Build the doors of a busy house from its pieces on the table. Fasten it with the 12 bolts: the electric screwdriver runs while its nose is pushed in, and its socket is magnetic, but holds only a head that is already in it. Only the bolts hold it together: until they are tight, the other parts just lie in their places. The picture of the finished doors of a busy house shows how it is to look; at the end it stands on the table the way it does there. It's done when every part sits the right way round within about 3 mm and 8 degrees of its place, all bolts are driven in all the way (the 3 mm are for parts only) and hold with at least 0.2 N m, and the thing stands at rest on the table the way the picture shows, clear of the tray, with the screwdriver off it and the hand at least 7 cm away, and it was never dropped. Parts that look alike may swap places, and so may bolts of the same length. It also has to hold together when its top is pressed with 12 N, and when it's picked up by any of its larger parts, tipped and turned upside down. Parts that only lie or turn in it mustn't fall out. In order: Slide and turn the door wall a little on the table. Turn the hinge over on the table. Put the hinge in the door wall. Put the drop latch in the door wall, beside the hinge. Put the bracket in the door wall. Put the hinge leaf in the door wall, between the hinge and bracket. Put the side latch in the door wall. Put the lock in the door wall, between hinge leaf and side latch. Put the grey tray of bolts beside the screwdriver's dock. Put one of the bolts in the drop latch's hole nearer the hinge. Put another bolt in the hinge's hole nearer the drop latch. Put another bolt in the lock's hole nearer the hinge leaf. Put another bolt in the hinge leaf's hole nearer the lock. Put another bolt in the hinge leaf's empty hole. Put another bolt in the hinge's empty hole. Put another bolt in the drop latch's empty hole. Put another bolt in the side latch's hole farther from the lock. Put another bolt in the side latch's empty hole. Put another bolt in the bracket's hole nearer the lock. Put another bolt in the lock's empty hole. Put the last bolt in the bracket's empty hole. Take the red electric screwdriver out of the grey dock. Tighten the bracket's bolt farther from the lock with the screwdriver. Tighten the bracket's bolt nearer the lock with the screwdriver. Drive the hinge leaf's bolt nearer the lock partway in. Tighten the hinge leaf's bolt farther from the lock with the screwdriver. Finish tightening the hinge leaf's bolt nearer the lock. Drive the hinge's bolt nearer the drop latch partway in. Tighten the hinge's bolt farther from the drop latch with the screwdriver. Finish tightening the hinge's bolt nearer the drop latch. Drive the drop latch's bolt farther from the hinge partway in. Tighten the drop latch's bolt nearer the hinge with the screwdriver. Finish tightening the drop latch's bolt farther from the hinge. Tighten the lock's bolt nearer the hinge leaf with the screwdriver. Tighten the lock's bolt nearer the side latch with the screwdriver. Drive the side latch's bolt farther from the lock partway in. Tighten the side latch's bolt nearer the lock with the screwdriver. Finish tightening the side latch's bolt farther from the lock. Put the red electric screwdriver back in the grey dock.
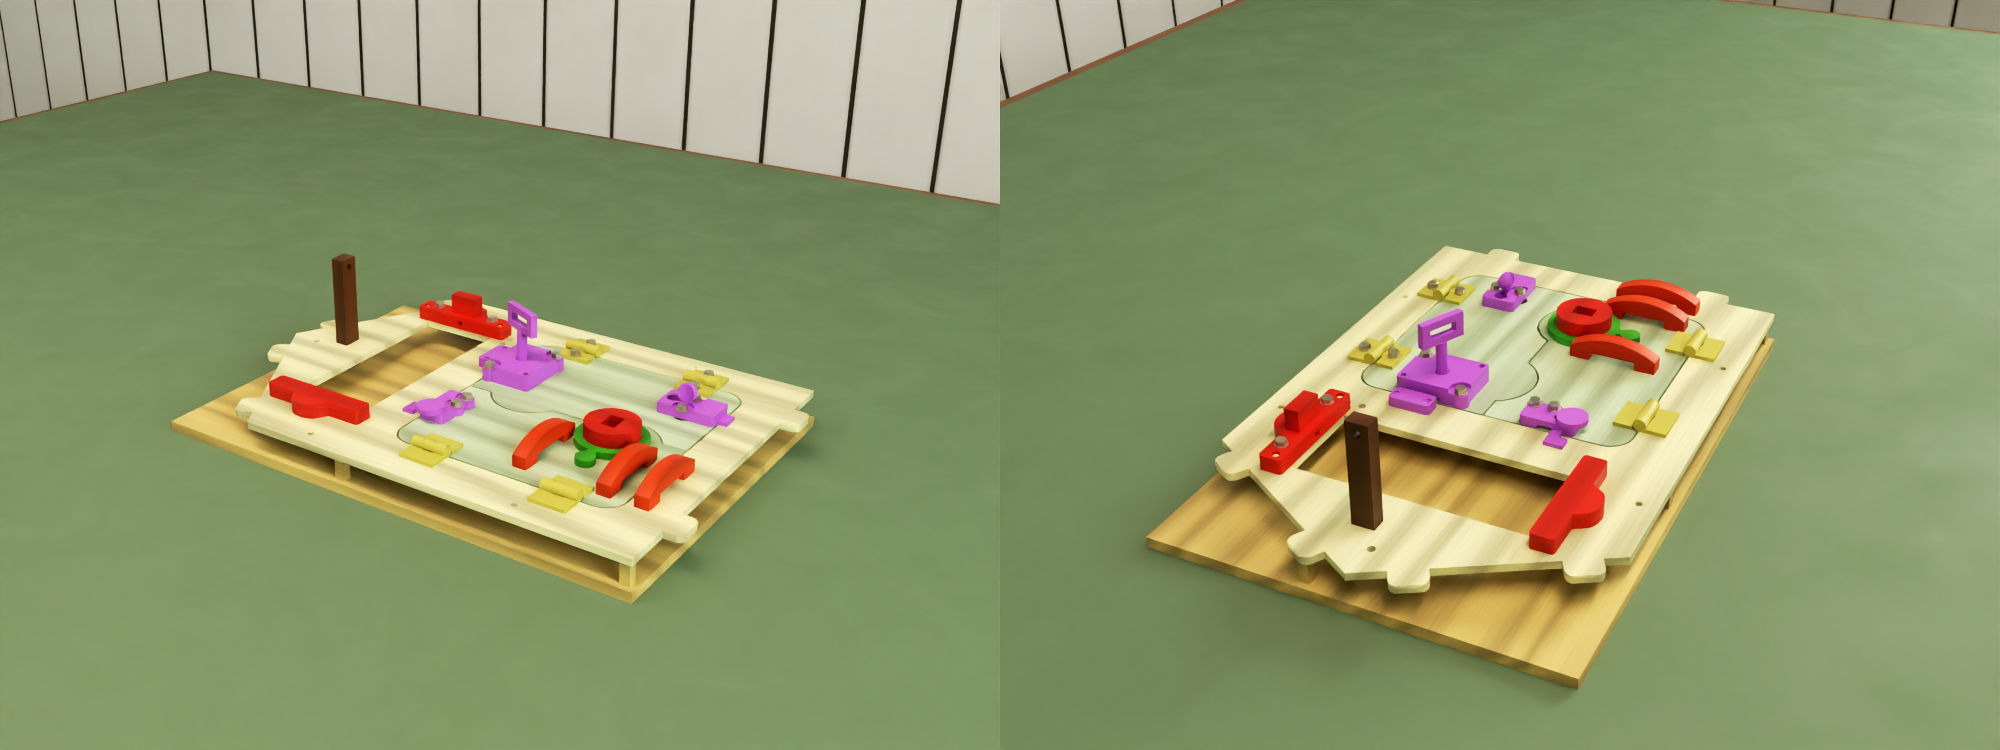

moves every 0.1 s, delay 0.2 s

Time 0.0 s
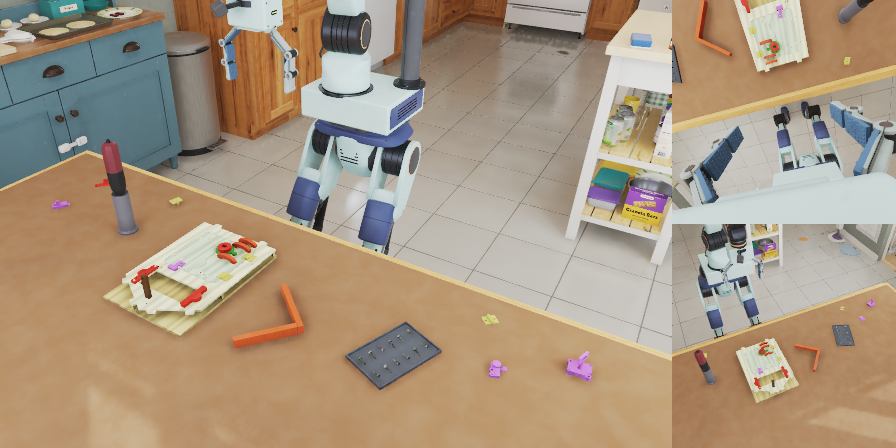C533 R459602544501600501415501553138e500510619

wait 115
R500497500
R500492500
R499489498500498500500
R498491495501494501500
R496498492501490501500
R495506489501486502464
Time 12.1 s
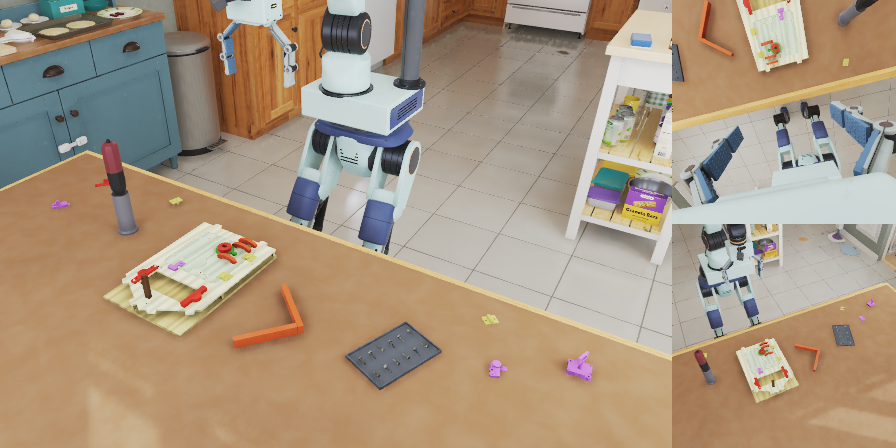C533 R459598543501600501413500550138e500510619

R494512488502484502500
R495515487502482502500
R494517486502482502500
R494518486502483502500
R493520486502484502500
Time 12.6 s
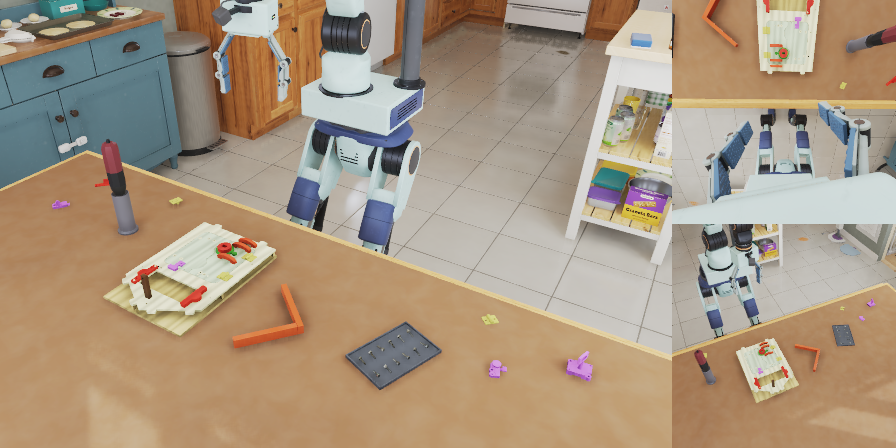C533 R456604537497600504403497524104e498512613

R492521485502483502500
R493521486502483502500
R493522487502483502500
R493523488503483502500
R493524487503483502500
